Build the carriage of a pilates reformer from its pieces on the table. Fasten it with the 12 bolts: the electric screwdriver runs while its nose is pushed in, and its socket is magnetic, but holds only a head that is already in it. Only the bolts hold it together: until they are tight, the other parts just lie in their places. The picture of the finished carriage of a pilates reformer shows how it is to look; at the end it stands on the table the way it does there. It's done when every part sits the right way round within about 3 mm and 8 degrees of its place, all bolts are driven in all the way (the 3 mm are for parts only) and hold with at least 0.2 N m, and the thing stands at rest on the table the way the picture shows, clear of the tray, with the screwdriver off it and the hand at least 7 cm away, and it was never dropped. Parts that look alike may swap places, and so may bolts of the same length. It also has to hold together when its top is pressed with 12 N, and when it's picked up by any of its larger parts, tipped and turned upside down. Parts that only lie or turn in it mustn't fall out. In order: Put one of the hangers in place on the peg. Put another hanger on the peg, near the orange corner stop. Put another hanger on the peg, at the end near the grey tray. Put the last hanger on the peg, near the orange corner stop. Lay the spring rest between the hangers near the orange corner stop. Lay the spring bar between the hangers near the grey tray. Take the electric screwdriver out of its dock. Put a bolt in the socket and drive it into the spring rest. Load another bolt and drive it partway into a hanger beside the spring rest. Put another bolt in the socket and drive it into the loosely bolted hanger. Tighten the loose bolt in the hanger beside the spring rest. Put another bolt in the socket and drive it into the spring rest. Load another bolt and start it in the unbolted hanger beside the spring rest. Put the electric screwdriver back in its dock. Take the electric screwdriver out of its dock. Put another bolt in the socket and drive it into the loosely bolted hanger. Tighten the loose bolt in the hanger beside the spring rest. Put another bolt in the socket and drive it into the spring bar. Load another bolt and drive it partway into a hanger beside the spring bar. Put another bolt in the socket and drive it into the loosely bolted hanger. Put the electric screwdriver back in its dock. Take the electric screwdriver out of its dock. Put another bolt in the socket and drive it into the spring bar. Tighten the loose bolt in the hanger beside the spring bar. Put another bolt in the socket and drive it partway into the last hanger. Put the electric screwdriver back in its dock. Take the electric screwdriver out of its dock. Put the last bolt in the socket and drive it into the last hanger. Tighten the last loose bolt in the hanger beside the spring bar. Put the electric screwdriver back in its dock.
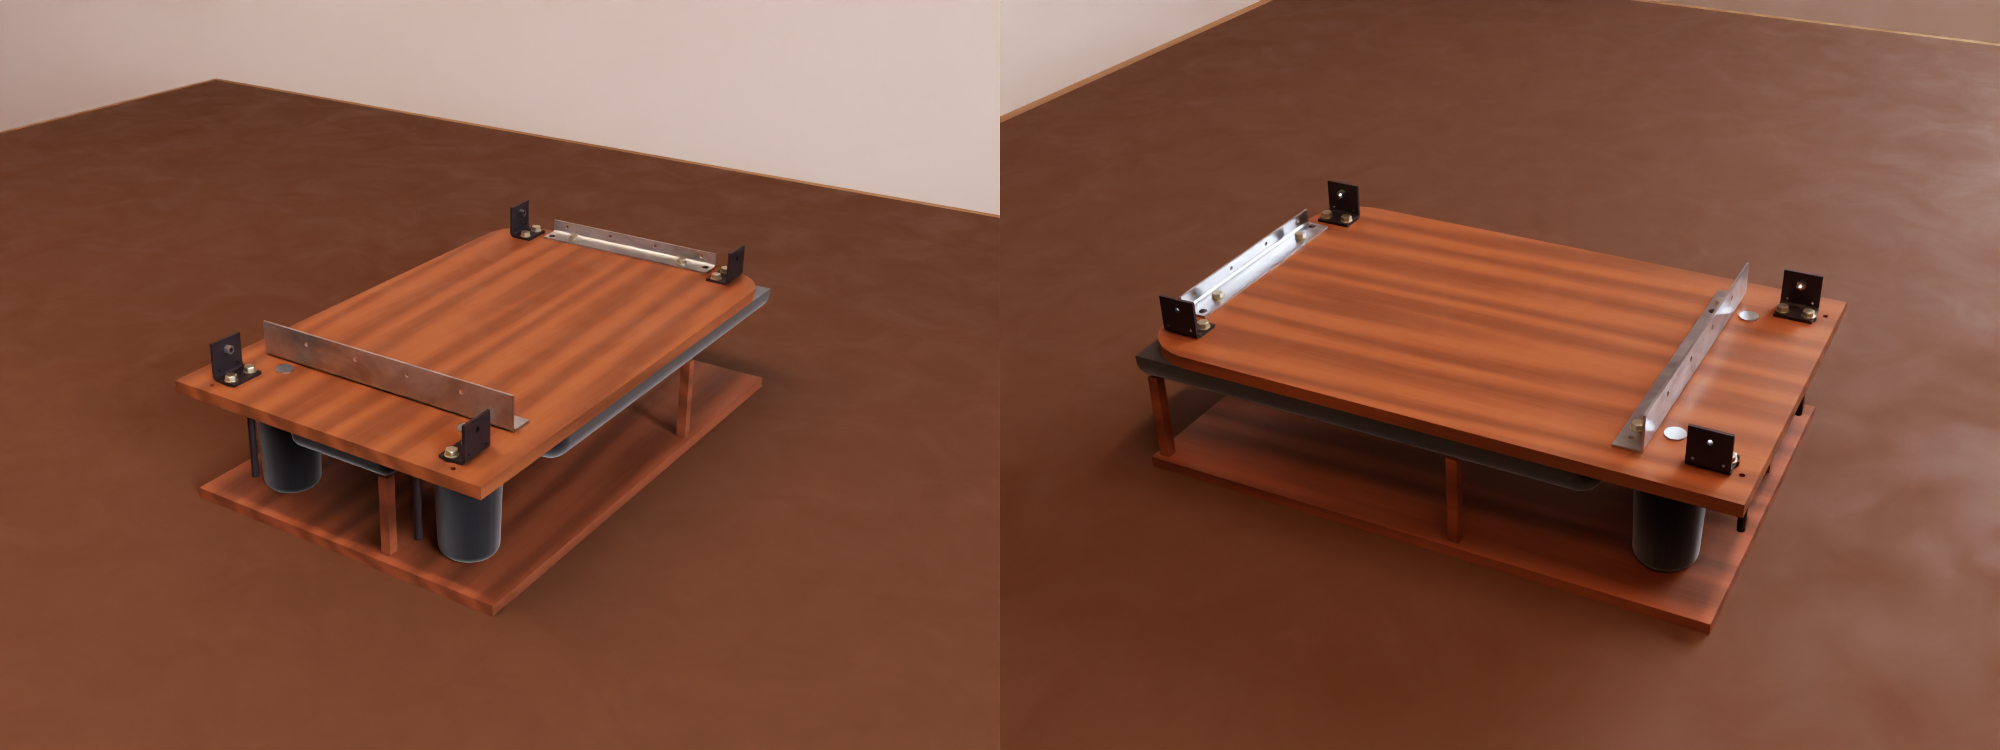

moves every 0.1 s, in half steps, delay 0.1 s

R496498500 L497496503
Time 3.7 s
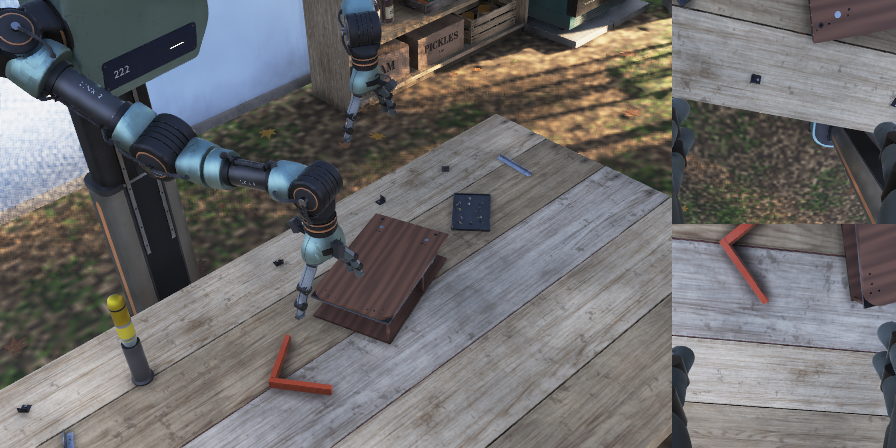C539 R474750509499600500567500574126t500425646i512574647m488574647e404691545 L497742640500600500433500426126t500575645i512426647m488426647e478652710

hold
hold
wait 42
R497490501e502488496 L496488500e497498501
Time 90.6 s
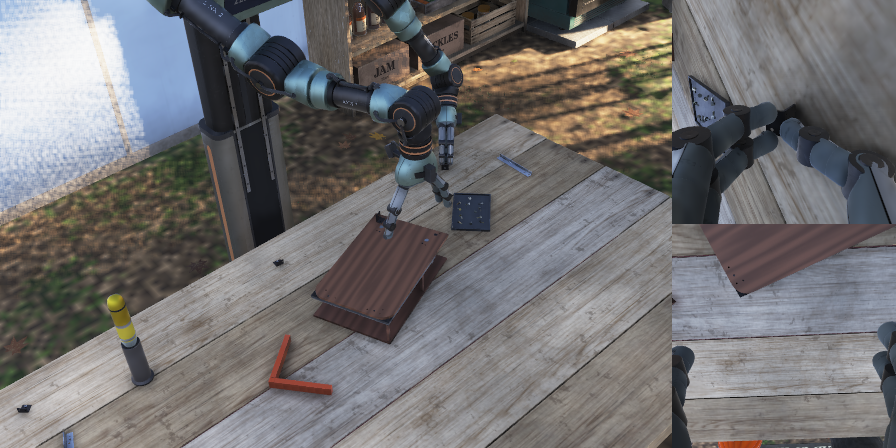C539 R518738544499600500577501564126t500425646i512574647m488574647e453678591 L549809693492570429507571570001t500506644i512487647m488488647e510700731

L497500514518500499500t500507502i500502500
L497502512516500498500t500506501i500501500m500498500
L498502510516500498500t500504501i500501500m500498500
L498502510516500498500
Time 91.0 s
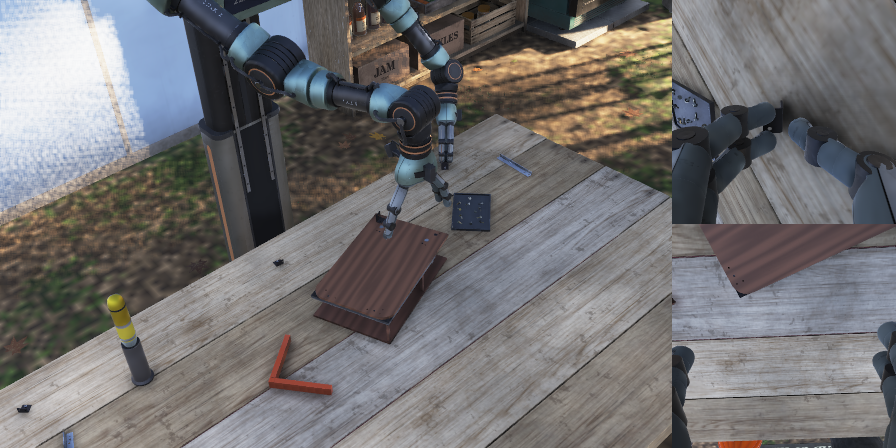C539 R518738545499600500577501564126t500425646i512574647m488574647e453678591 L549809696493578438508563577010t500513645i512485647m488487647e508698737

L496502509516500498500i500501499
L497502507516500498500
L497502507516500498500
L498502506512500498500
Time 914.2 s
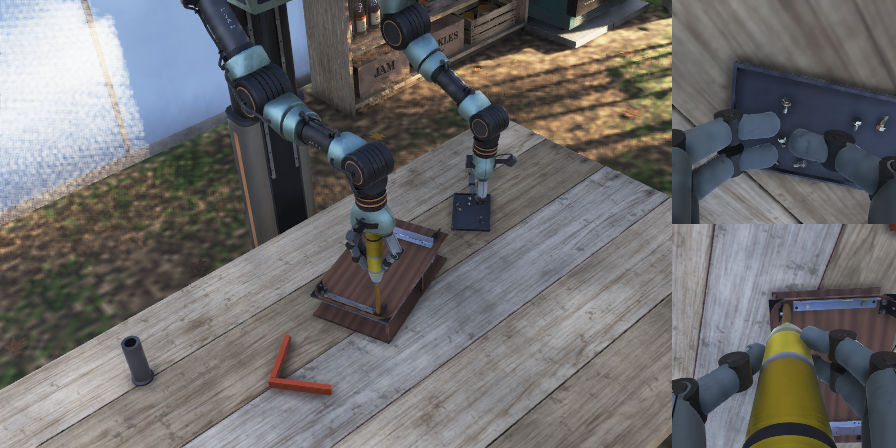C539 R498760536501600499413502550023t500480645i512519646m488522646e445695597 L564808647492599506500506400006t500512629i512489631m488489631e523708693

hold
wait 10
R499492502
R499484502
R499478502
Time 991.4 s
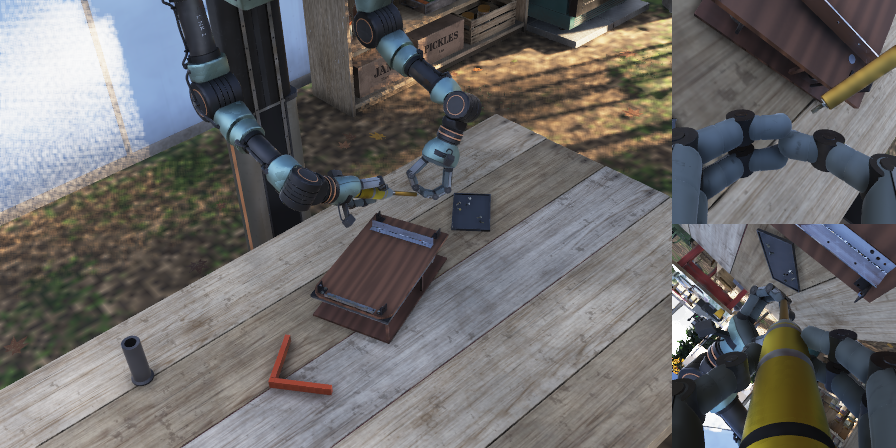C539 R499764600565550557429565525024t500478645i512520646m488519646e414711627 L528788626456583465410456507000t500505628i512496629m488495629e506712704

hold
hold
hold
hold
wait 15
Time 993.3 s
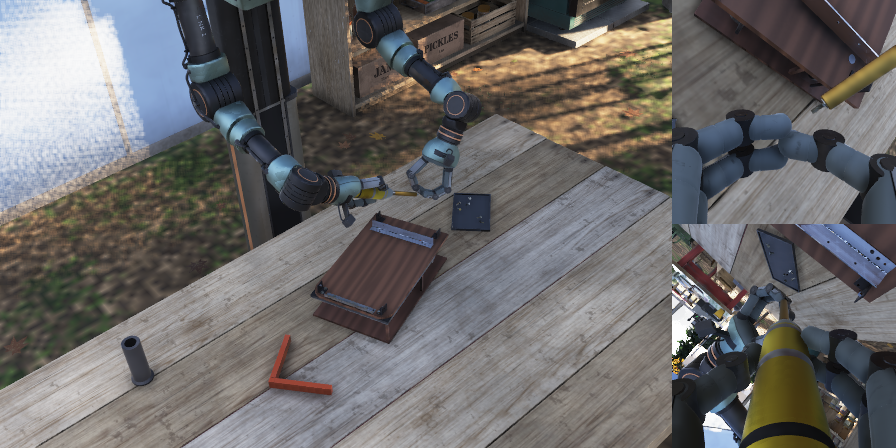C539 R499764600565550557429565525024t500478645i512520646m488519646e414711627 L528788626456583465410456507000t500505628i512496629m488495629e506712704

hold
hold
hold
hold
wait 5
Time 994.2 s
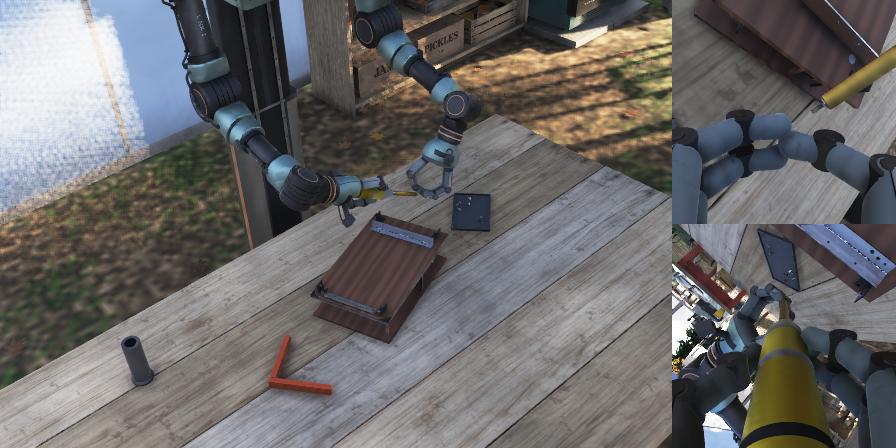C539 R499764600565550557429565525024t500478645i512520646m488519646e414711627 L528788626456583465410456507000t500505628i512496629m488495629e506712704

hold
hold
hold
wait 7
R497494501 L499498502t500499500
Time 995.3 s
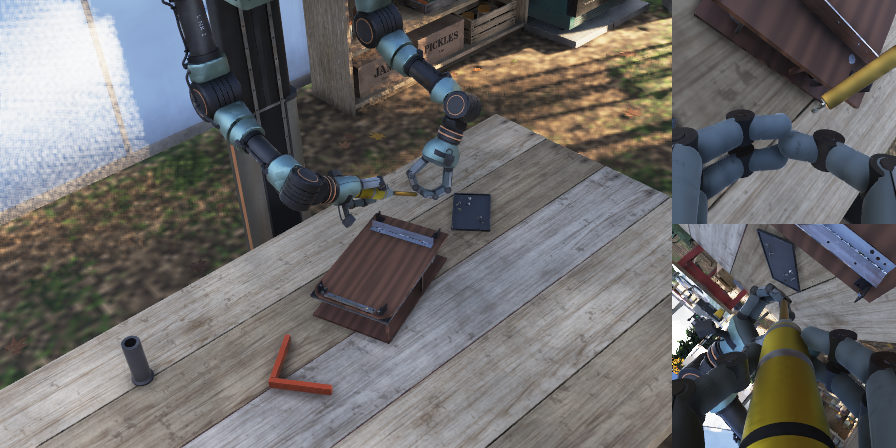C539 R499764600565550557429565525024t500478645i512520646m488519646e414711627 L528788626456583465410456507000t500505628i512496629m488495629e506712704

R499476497499500502500 L505500504506490502500t500501500i500499500m500499500
R502458490496500509500 L511504509515476506500t500504501i500495501m500496501
R508448460491504527500 L518508514525462508500t500506501i500493501m500494501
R515448428486508544500 L524514516532452511500t500505501
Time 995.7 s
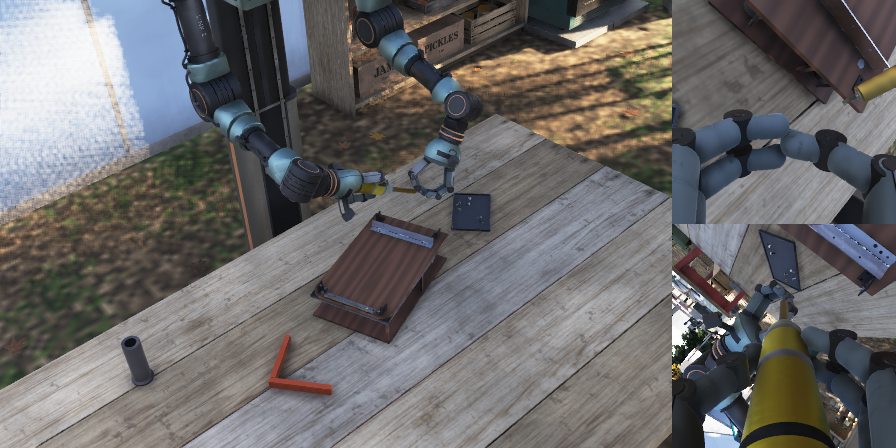C539 R500757596561558555423559524024t500478645i512520646m488519646e415711626 L530789627459585467413453488000t500509629i512492630m488492630e507711704

R516462405482512553500 L525518517534446512500
R515478396479516556500 L525518519532442511500
R509482394476520553500 L524518521533440509500t500501500
R503478399476520548500 L524518521531442509500
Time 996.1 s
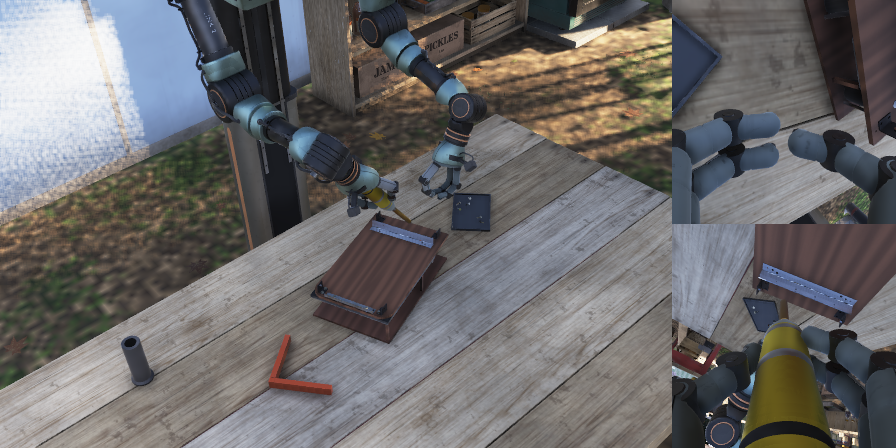C539 R503753573537585538408528528024t500478645i512520646m488519646e430703613 L536794631465589472432455442005t500512629i512489630m488489630e510711704

R496474401473522545500 L526516521530442506500
R493472402470526542500 L523516523530442506500
R491480406467526538500 L524518521528440505500
R494488411469524533500 L526518521528438505500
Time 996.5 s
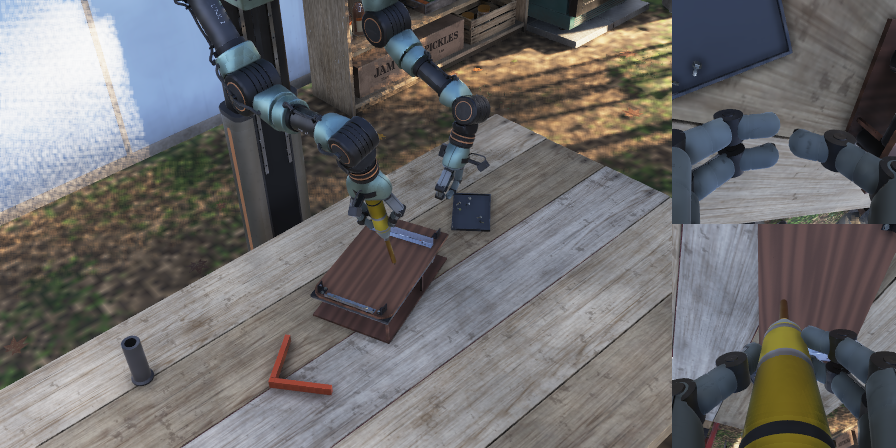C539 R501749551512598514409505542024t500478645i512520646m488519646e441693603 L542798635471593479468470410006t500512629i512489631m488489630e512711703

R495504438477518523500 L528516522528438505500
R497518466486510514500 L529516525527438503500
R496514490 L527516524525438502500
L525516523523438501500
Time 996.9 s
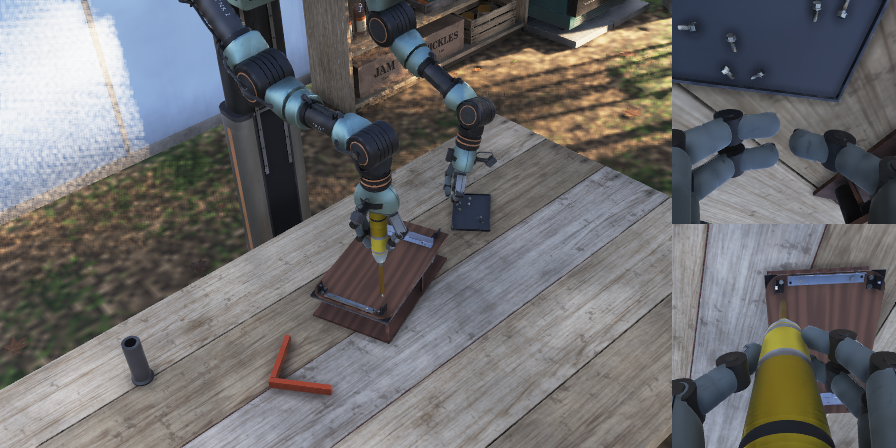C539 R500752541501600503413499549024t500478645i512520646m488519646e446687599 L549803640477596486515489402006t500512629i512489631m488489630e515710702

R497496503 L523516523522440498500
R497498503498500499500 L521516522520442498500
L519514517514454497500
R499496502 L514512512510468498500
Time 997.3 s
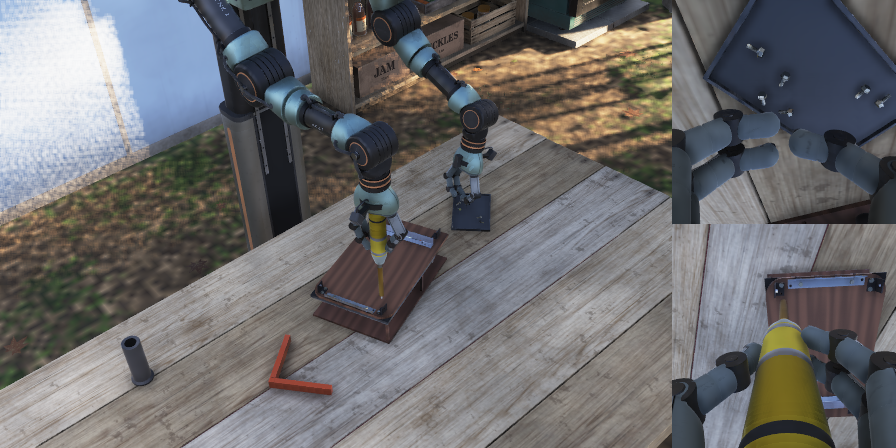C539 R500752541501600502413500549024t500478645i512520646m488519646e446687599 L554807644483598491554502416006t500512629i512489631m488489630e518709700

L505506509
L500500504502496501500
hold
hold
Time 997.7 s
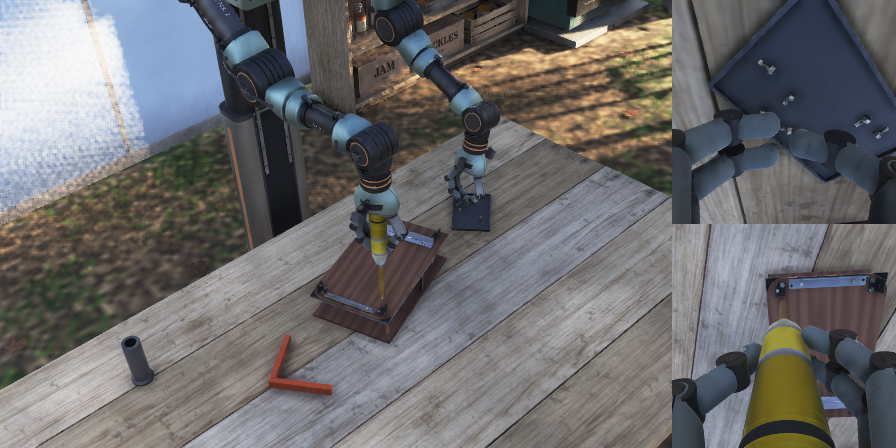C539 R500752541501600502413500549024t500478645i512520646m488519646e446687599 L555808645483598493560504420006t500512629i512489631m488489630e519708699

hold
hold
hold
hold
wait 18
